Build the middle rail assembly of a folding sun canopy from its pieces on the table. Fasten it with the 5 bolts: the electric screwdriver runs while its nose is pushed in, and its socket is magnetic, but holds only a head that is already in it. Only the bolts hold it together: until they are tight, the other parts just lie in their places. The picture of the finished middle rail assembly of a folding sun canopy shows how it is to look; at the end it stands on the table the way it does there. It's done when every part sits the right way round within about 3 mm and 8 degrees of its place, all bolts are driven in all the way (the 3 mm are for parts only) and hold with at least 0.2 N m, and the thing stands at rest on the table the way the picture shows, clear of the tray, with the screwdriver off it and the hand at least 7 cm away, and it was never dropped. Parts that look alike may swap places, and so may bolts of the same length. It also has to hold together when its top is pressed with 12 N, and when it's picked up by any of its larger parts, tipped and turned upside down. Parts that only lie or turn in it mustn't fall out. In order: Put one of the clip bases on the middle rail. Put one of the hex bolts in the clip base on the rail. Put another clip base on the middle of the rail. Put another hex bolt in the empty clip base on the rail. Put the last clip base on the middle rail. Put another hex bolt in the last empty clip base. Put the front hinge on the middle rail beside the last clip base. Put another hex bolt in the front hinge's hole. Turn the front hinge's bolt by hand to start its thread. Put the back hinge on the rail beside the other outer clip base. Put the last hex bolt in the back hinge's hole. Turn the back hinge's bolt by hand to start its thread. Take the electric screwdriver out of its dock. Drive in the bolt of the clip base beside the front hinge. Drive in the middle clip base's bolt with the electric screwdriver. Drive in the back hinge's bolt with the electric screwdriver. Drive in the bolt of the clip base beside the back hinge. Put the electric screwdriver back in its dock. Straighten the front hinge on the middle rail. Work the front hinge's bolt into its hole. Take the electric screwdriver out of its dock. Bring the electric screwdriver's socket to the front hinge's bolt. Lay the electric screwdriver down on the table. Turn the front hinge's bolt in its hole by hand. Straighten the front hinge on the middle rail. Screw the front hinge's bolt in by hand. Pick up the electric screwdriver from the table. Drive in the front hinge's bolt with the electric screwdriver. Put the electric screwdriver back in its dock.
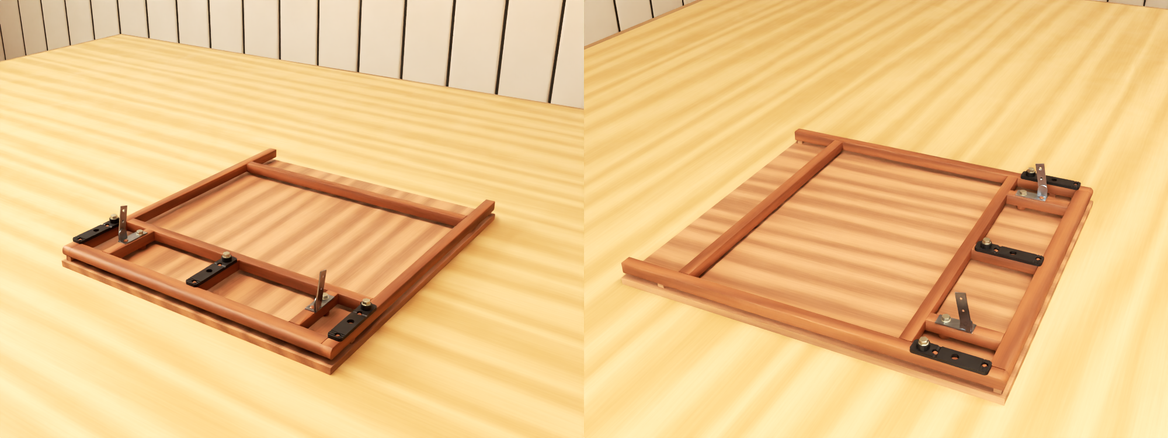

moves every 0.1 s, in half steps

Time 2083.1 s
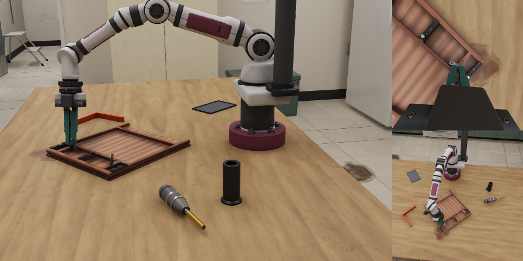C519 R409617564496597478400497504005

hold
R503524495500496500500
R503524495500494500500
hold
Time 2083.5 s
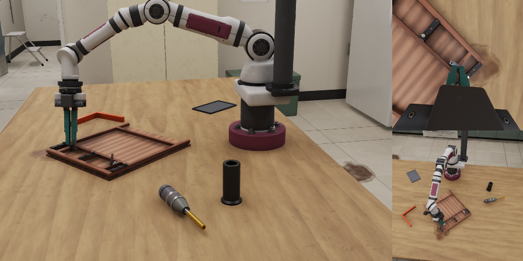C519 R409617564496597477400497502005

hold
R503522495500496500500
hold
R503522495500496500500
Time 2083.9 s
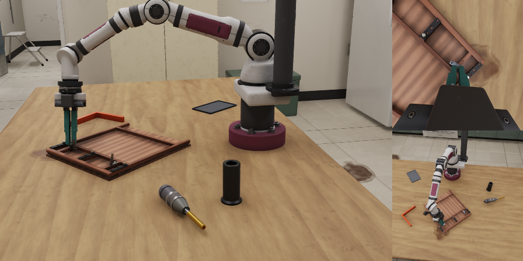C519 R409617564496597477400496501005

R503522495500494500500
hold
hold
R505522495502496500500
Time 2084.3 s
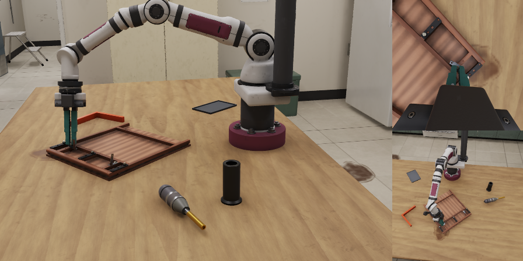C519 R409617564496597477400496499005

hold
R503522495500494500500
hold
R503522495500496498500
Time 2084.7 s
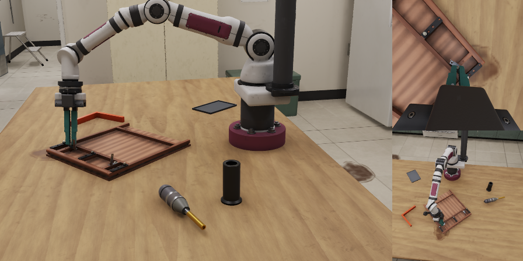C519 R409617564496597477400495497005

R503524495500496498500
hold
R503524495500496500500
R503524495502494500500
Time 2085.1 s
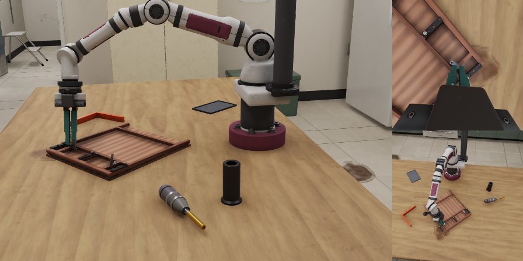C519 R409617564496597477400495496005

hold
R505522495500496500500
R505522495500496500500
hold
